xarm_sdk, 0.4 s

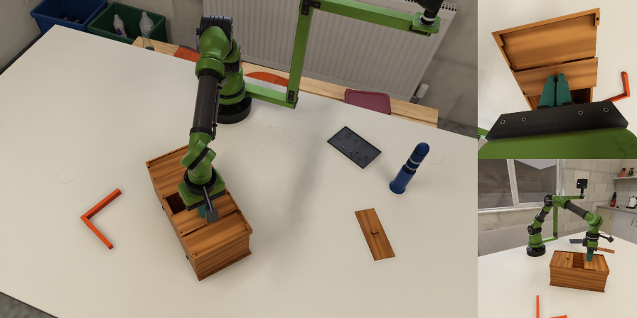R 483 138 169, 0 -1 -100, 77 -64 1, 7. Camera 871 370 1014, -54 -20 -82, -36 93 1
arm.set_servo_cartesian([482.8, 138.2, 168.6, 179.7, 0.2, 50.1])
arm.set_gripper_position(60)

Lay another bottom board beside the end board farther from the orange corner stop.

arm.set_servo_cartesian([483.1, 139.8, 160.3, 179.7, 0.2, 50.1])
arm.set_gripper_position(0)
